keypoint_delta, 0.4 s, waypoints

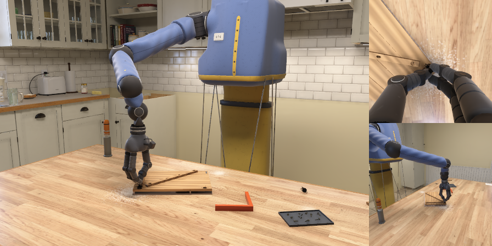R -182 458 1245, -1 100 -7, -65 -6 -76, 0, tips 0 -8 175, 15 7 177, -15 5 176. Base. Camera 523, 0 19 98, 100 0 0

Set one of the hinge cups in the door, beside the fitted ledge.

R501500499509501514488500490t500487502i500511500m500512502
